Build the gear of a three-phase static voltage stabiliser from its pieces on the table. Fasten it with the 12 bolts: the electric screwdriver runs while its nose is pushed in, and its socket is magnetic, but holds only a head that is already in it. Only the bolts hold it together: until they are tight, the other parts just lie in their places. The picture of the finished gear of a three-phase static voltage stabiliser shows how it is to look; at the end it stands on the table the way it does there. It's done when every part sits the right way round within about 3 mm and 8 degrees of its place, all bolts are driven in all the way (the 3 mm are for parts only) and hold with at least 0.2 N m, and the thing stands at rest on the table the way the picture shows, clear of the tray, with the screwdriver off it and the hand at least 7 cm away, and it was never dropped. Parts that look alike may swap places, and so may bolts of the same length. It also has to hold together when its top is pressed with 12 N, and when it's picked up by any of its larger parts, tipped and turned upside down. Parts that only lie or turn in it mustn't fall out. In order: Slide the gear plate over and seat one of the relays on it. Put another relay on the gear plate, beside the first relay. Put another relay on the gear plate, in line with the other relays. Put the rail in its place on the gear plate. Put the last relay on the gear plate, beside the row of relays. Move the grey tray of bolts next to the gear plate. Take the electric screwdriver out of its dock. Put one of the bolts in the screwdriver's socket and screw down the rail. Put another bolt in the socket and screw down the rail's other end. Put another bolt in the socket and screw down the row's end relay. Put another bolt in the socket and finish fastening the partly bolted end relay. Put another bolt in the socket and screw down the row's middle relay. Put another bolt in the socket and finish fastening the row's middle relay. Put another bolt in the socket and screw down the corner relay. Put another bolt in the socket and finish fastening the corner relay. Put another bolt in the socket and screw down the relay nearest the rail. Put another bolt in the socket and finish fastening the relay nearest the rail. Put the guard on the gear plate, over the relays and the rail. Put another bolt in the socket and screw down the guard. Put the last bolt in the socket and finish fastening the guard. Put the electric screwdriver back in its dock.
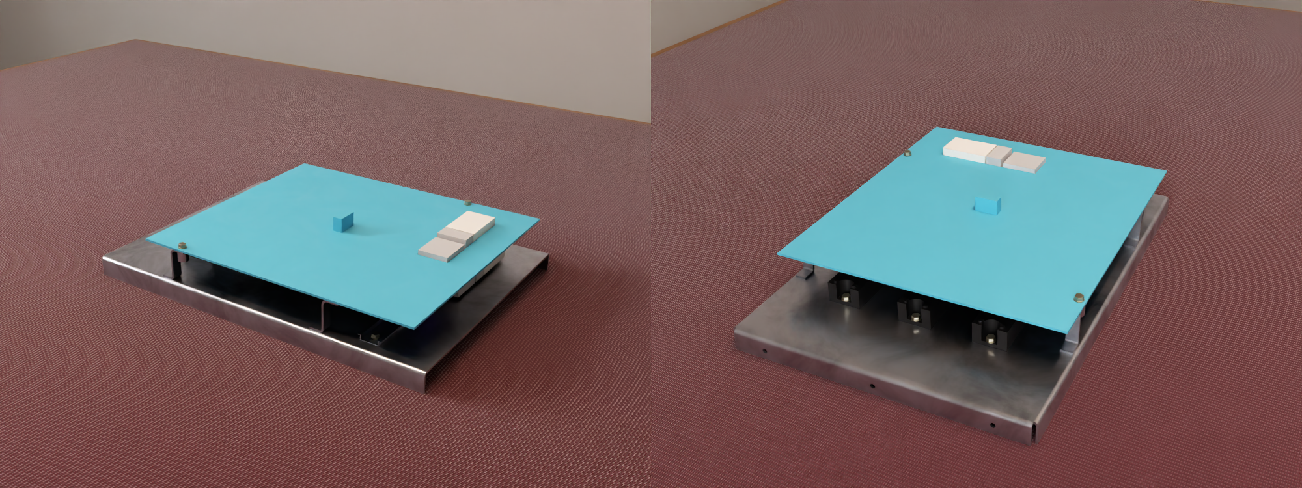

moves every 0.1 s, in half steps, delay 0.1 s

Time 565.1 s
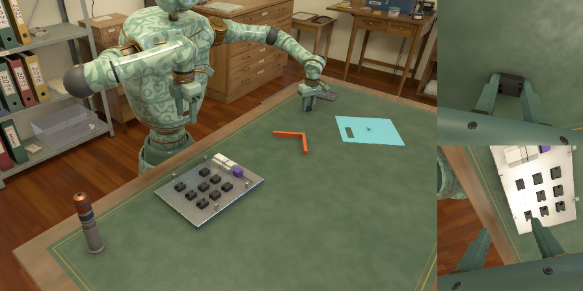C534 R477633481500600500564500423060e408592462 L608691602500600500406500467032e568620660

L500500500498500500490
hold
L498498500500500500500
hold
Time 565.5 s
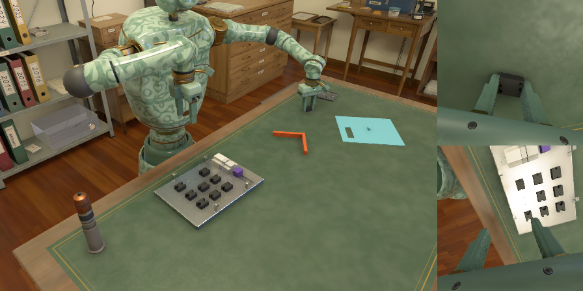C534 R477633481500600500564500423060e408592462 L608692602500600499406500467032e568620660

hold
hold
hold
hold
hold
L500500502
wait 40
L500498500
L500490500
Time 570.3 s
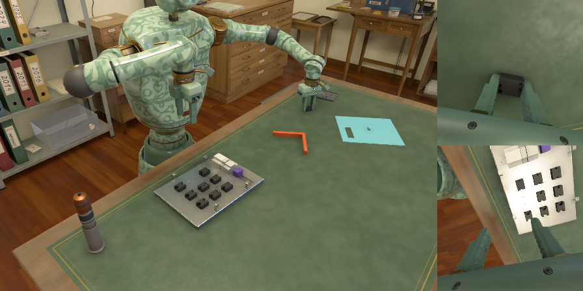C534 R477633481500600500564500423060e408592462 L608691602500600500405500467032e568620660

L498476498
L498456498
L500434500
L495430490498504504500
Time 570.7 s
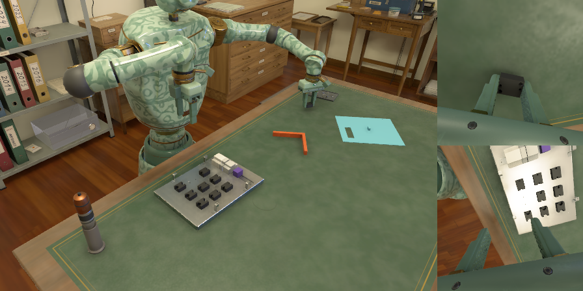C534 R477633481500600500564500423060e408592462 L608682602500600499405500468032e567617662

R500500500500500500503 L486440475491508507500
R506502500504504498500 L476456454483512511500
R516504501510510495491 L465466435477518514500
R536512501521522488500 L458476420472522518500
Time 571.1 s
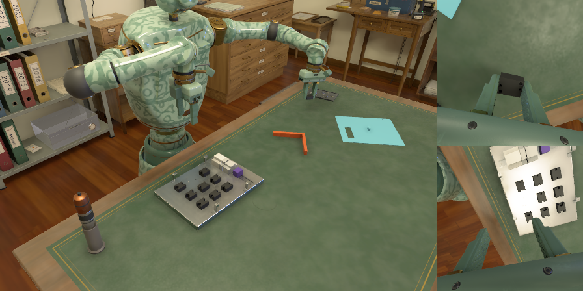C534 R478634482502600504561502421058e409593462 L603671592492599488403489478032e569615660

R554518498534534481491 L453480412468524520500
R564522499542540477500 L453484408466524519500
R566524499546544478500 L453484406464524519500
R568524499548544480500 L453482406463522517500
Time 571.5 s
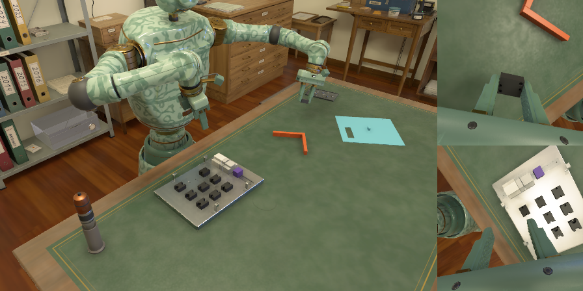C534 R492639481521593529538519410049e410604461 L592667572473591468404472501032e571619652

R572524498552542482500 L452478404461522517500
R572522498555540484500 L452478404459522515500
R573518496557538487503 L454478404457520513500
R573516496559534491500 L451480406457518513500
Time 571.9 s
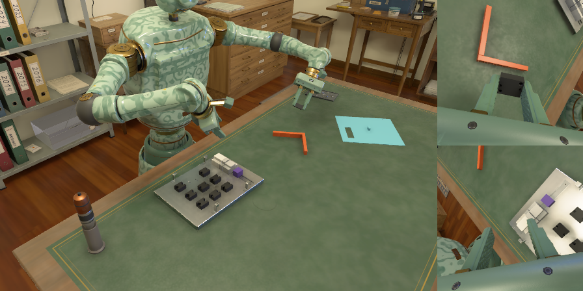C534 R508643480543572554515553417053e413616461 L582663551457575449410465526032e572625643

R571516496561532493495 L451482408457518513500
R568518497563528495500 L453484406457516511500
R566516499565524495500 L453484408455514510500
R566516499566520497500 L453482406455512508500
